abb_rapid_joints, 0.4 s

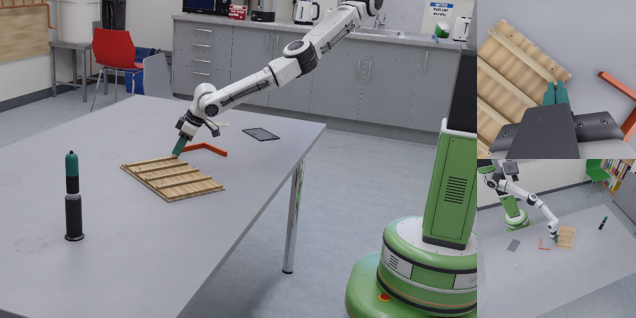R joints -71 61 99 39 -89 -39 18, 839 415 45, 42 6 -90, 27 -96 6, 6. Torso joints 540. Base. Camera 59 2062 682, 30 -89 -34, -94 -34 7
MoveAbsJ [-71.0,60.8,98.5,38.5,-89.3,-39.2,18.4], vmax, fine, tool0;
g_MoveTo 6.2;
Set_torso [540.0];
Set_base [0.0,0.0,0.0];

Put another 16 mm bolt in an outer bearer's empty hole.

MoveAbsJ [-70.7,60.5,98.3,38.1,-89.3,-39.1,18.8], vmax, fine, tool0;
g_MoveTo 5.1;
